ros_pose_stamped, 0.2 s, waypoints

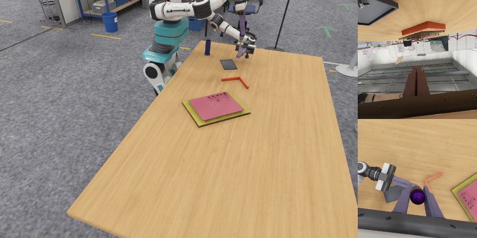R 537 -81 292, 26 0 -97, 0 -100 0, 32. L 533 -72 132, -18 -98 0, 98 -18 0, 2. Base. Camera 647 -1538 783, -26 72 -64, 94 34 0
right_pose: {position: {x: 0.5374, y: -0.0810, z: 0.2919}, orientation: {x: -0.991, y: -0.002, z: -0.131, w: 0.002}}
right_gripper: {position: 0.0321}
left_pose: {position: {x: 0.5325, y: -0.0719, z: 0.1316}, orientation: {x: 0.543, y: 0.455, z: -0.542, w: 0.452}}
left_gripper: {position: 0.0020}
base: {forward: 0.0000, left: 0.0000, turn_left: 0.000}

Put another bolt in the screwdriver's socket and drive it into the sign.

right_pose: {position: {x: 0.5371, y: -0.0809, z: 0.2916}, orientation: {x: -0.991, y: -0.001, z: -0.130, w: 0.002}}
right_gripper: {position: 0.0003}
left_pose: {position: {x: 0.5324, y: -0.0718, z: 0.1329}, orientation: {x: 0.543, y: 0.455, z: -0.542, w: 0.452}}
left_gripper: {position: 0.0170}
base: {forward: -0.0001, left: 0.0000, turn_left: 0.000}
